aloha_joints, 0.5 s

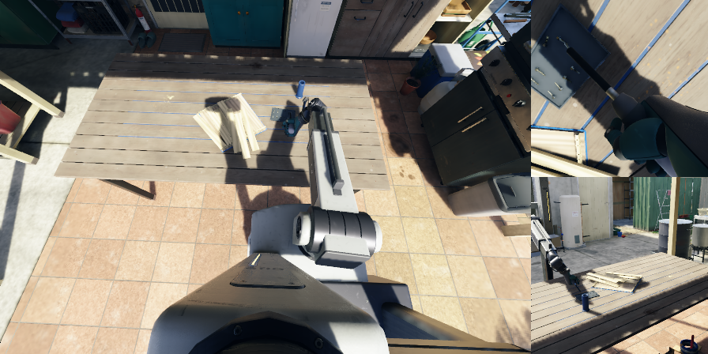R joints 5 71 120 36 -80 81, 622 111 67, 2 95 -30, -11 -29 -95, 0, tips 35 65 101, 19 32 74, 5 28 74, -8 26 69, -20 27 70. Torso joints 690. Base. Camera 10 173 884, 36 1 -93, 3 -100 0
[0.083, 1.239, 0.120, 0.629, -1.402, 1.406, 0.00, 0.035, 0.065, 0.101, 0.019, 0.032, 0.074, 0.005, 0.028, 0.074, -0.008, 0.026, 0.069, -0.020, 0.027, 0.070, 0.690, 0.000, 0.000, 0.000]

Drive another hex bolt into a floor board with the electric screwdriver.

[0.103, 1.204, 0.123, 0.735, -1.352, 1.454, 0.00, 0.034, 0.068, 0.100, 0.019, 0.032, 0.073, 0.005, 0.029, 0.073, -0.008, 0.029, 0.054, -0.018, 0.028, 0.050, 0.690, 0.000, 0.000, 0.000]
